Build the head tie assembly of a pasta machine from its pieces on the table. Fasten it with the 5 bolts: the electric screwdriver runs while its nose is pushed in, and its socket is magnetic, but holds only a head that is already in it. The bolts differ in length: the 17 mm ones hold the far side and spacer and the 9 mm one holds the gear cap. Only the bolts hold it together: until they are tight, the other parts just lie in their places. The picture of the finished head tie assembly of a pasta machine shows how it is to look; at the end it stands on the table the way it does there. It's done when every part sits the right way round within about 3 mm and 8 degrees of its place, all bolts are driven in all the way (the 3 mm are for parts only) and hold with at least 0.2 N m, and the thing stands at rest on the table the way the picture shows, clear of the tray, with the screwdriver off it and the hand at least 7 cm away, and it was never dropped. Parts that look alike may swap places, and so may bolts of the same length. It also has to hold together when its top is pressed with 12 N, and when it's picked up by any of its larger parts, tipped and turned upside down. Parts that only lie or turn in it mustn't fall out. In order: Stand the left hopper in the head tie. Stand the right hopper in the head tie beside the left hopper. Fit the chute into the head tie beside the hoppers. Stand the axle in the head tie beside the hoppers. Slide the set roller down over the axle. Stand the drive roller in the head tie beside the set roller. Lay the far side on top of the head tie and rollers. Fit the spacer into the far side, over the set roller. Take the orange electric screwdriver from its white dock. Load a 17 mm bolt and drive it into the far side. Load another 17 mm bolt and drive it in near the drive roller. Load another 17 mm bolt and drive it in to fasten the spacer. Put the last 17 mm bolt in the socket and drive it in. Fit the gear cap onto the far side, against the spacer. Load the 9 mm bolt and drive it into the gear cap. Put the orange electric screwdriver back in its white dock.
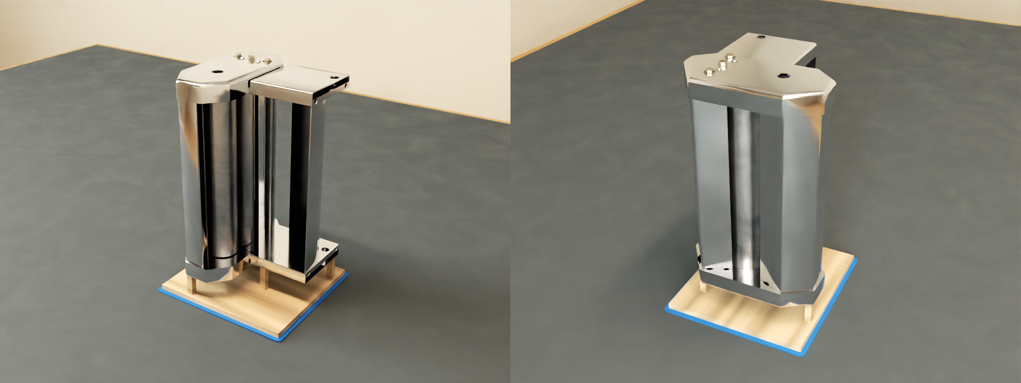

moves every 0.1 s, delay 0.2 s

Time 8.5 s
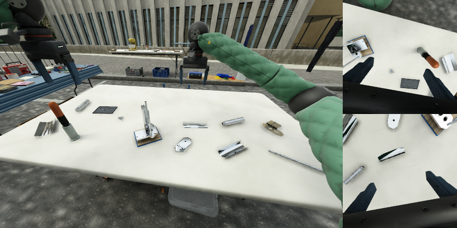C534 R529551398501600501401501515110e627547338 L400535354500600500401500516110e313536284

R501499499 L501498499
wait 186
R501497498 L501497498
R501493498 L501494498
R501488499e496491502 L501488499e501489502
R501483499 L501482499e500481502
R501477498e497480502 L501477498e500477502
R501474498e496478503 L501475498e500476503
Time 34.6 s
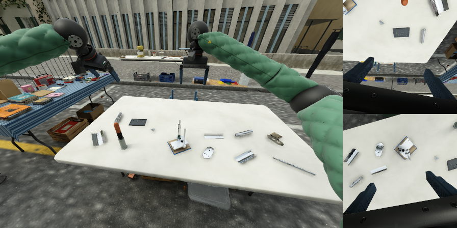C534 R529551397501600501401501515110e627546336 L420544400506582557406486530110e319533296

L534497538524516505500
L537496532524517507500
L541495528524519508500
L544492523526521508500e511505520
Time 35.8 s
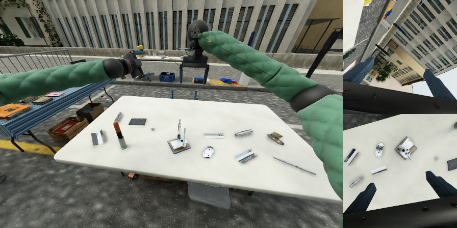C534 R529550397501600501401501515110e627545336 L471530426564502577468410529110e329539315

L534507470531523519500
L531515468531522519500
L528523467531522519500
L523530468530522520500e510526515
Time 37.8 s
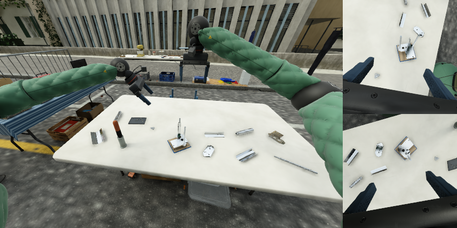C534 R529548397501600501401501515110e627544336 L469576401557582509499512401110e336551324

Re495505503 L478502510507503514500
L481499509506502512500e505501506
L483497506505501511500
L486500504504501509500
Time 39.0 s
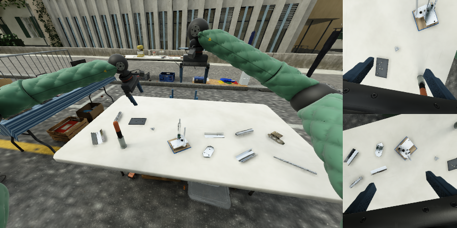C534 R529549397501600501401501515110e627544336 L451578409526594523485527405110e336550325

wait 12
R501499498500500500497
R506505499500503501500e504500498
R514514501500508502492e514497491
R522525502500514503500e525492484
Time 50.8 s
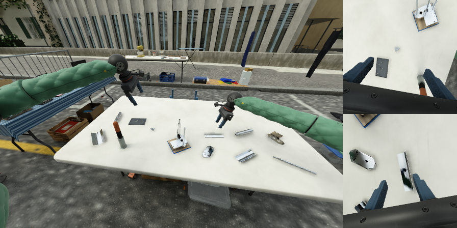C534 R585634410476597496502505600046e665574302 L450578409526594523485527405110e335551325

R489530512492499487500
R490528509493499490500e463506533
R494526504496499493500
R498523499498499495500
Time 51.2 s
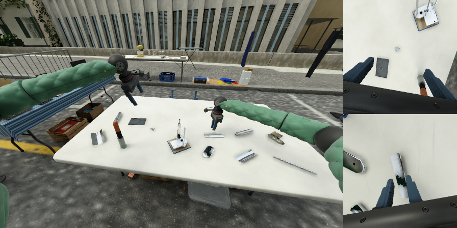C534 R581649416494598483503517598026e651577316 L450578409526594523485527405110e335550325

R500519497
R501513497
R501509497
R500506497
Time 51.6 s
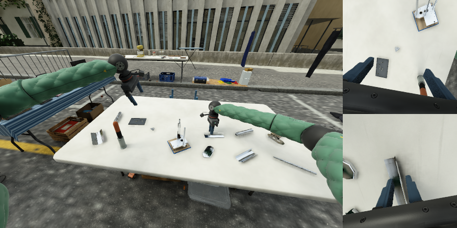C534 R579659416500598479503521598026e645579321 L451578409526594523485527405110e336550325

R500504497
R500502498
hold
hold
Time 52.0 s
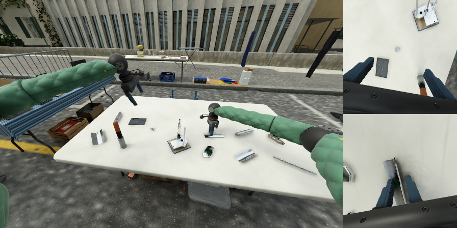C534 R579662415500598480503520598026e645581321 L451578409526594523485527405110e336550325

R501499499
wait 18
R501499499500500500474
hold
hold
R500498499
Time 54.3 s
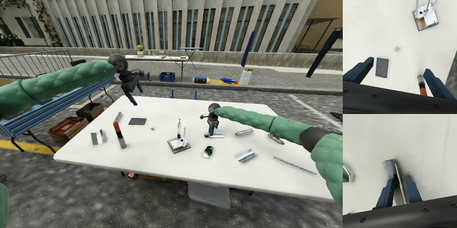C534 R579662415500598480503520598026e645581321 L451578409526594523485527405110e336550325

hold
hold
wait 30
R501496499 L502496499501502500482
R502485500 L506487499502509500500
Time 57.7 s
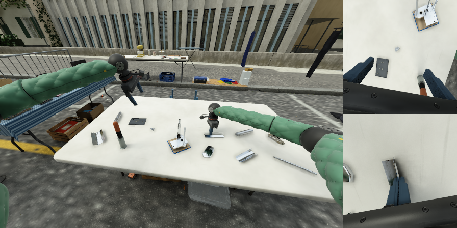C534 R579662415500598480503520598000e645581321 L451578409526594523485527405110e335550325

R502472502 L510476499504517500460
R501465504500501500500 L513468500505522499460
R499462504500502501500 L514464500506525498460
R497463503500504501500 L515462501508526498472
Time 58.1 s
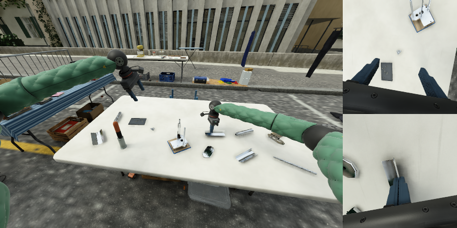C534 R580655416500598480503520598000e646578321 L453572409530593522469531410076e336550326

R496466501499507501500 L516463501508525498476
R494465501499511501500 L517463500509525497500e514494514
R492463501499515502500e494490507 L516466499509524497500
R487459500498520503500 L512471499508519498500
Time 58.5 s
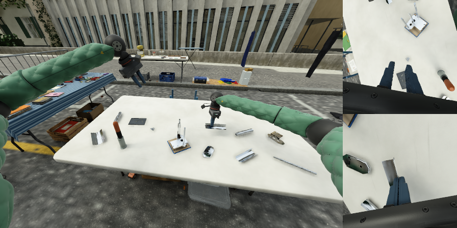C534 R578639418497598479511521597000e646572321 L459555410541589518439542433024e340547330

R480454498497525504500 L508478499506513498500
R473454495495527504500 L504489499503507499500
R469453495493529504500
R465454496492530504500
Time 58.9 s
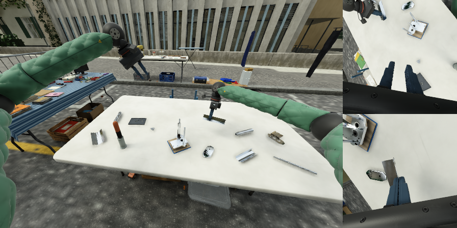C534 R570621418486597478541526587000e647566322 L463545410548586516426550455024e343544332

R463457496491530504500 L501499498
R459462495489530504500e484491513
R455467494488531504500 Le506504506
R453470496486531504500
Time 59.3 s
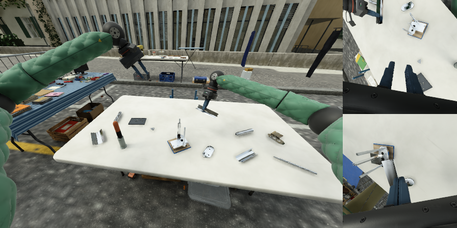C534 R554601417470592477573538557000e644561324 L464544410548586516425550456024e343544333

R453472497486529504500
R453478496484528504500
R454478496483528504500
R455481496482527504500
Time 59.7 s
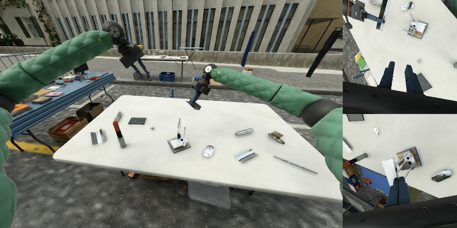C534 R532589416453585476586550509000e638556329 L464544410548586516425550456024e344543333

R455483495481527504500
R457487494479526503500
R459488494478524503500
R460489495477524504500
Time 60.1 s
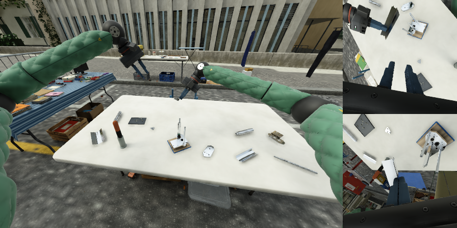C534 R512581415439575475577550459000e631555334 L464544410548586516425550456024e344543333

R464489496477523504500
R468490496475522504500
R474490496475520503500
R481492497478517503500
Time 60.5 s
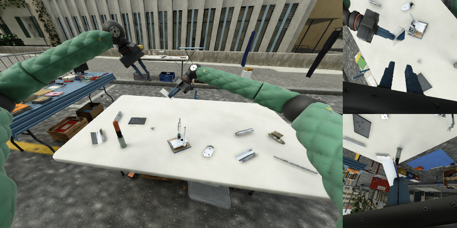C534 R495577413426562475553531421000e626555337 L464544410548586516425550456024e344543333

R487493497482513503500
R493495497487509502500
R497496498492505501500
R499497499
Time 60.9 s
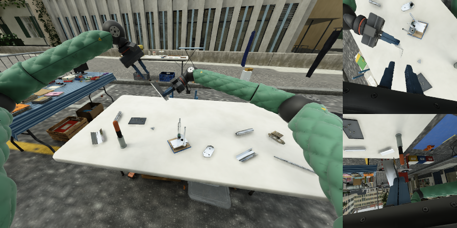C534 R487575413418551476531504405000e624556338 L464544410548586516425550456024e344543333

hold
R501498498500500501500
hold
R501498499500500500500
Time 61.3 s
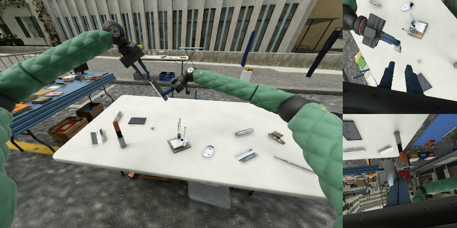C534 R486574413417550476528500404000e623556338 L464544410548586516425550456024e344543333

R501498499
hold
hold
hold
hold
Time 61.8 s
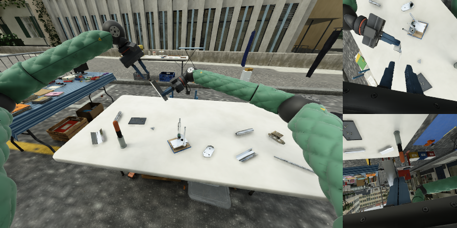C534 R486574413417550476528500404000e623557338 L464544410548586516425550456024e344543333

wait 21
L502500499
L506508501500501500500
L510517503500502500500
L512521503
L513520502501501499500
L514519501
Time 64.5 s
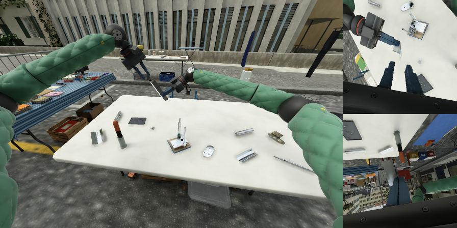C534 R486574413417550476528500404000e623557339 L466548411548586515425550457024e345545334

L515519501
L515519501
L514519502
L512517502e509506509
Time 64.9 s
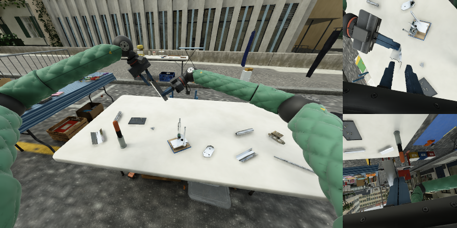C534 R486574413417550476528500404000e623556338 L472557413549586515425551458024e347549336

Re493505504 L509513501
L506508499e507505506
L505507498
L504500499
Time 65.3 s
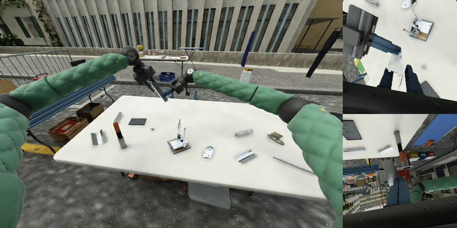C534 R486575413417550476528500404000e623557338 L477567414549586515425551458024e349553338

L504502499
hold
hold
L501498499500500500476
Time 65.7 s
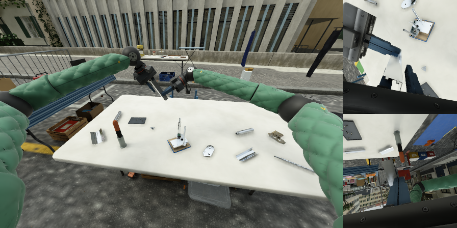C534 R486573413417550476528500404000e623556338 L478567414549586515425551458024e350551339

hold
hold
hold
hold
hold
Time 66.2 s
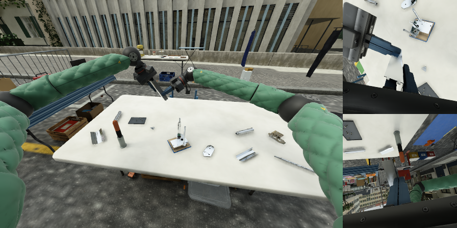C534 R486573413417550476528500404000e623556338 L478567414549586515425551458002e350551339

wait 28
R500499498500500500522
hold
hold
hold
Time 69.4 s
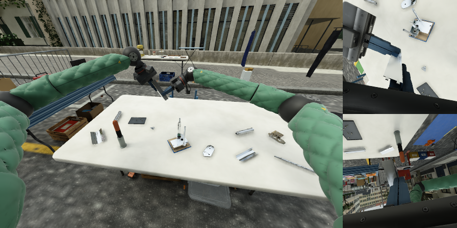C534 R486573413416550476528500404000e623556338 L478567414549586515424550458000e350551339

hold
hold
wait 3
R509494501
R519489505
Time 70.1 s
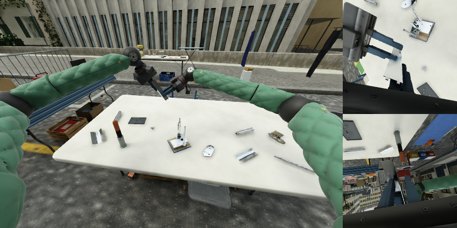C534 R486573413417550476528500404022e623556338 L478567414549586515425551458000e350551339

R526485507 L501498498
R529483506
R530483504
R530486502
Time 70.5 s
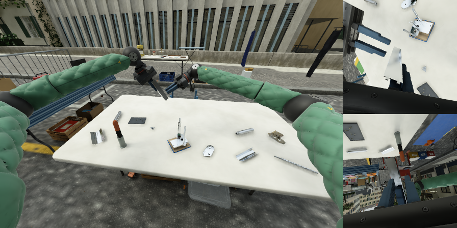C534 R494569415416550476528500404022e626555337 L478567414549586515425551458000e350551339

R534490496 L503497498497496502500
R540493490 L506496496494490503500
R546496485 L513495492491482504500
R547497482 L519494487488475506500
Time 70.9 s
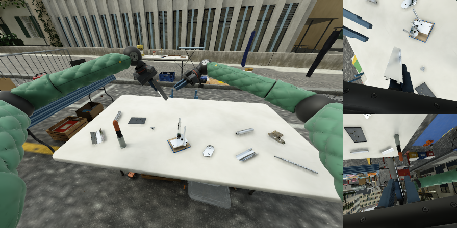C534 R509564415417550476528500404022e634553332 L479567414547587514426548453000e351551339

R549497482 L526494484487471507500
R549499485 L530495483488471507500
R548500487 L533497482489470507500e538480525
R547500487 L537497480490469507500
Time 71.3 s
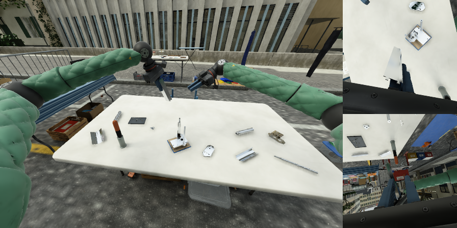C534 R529563408416550476527500404022e648554321 L488565408534593514447531421000e358544346

R546498486 L541498477492468508500
R546499485 L544502476493468508500
R546498485 L545503477495468507500e555482523
R547501484 L544507477496467508500
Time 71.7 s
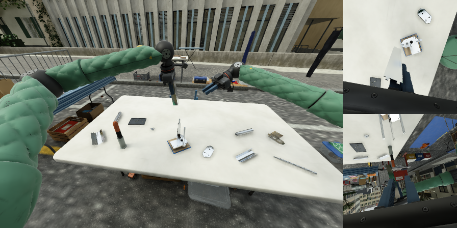C534 R550565403416549476527500404022e660556309 L505567399516598513488514402000e375536355

R546501483 L540508477497467508500
R543498483 L537511477499467508500
R535498487 L532515479500467508500
R525498492 L527517482502467508500e550493510
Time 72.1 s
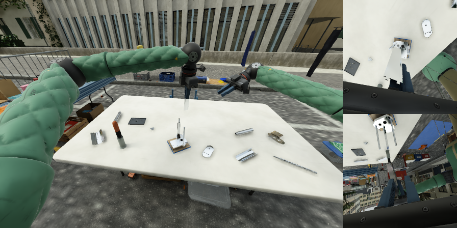C534 R570566396416549476527500404022e669557297 L523570390499599511536510407000e397527364

R513499496e500500500 L520522486503469508500
L515528489504472507500
L508535493503480505500
R498499499 L501539496502489503500
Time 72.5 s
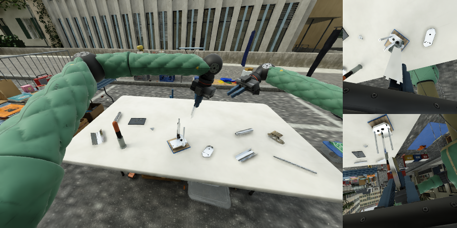C534 R580566393416549476528500404022e673558290 L535581383481598509573520435000e416524368

L497540498501495501500
L495540498
L494539499
L494541501
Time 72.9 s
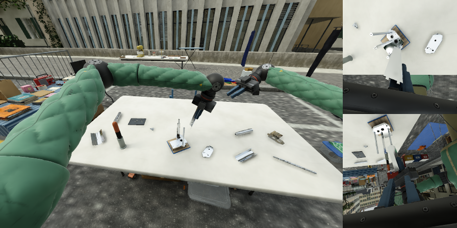C534 R580567393416549476528500404022e673558290 L536599382476597508582524448000e423530370

L496540501
L497538500
L498530499
L499522499
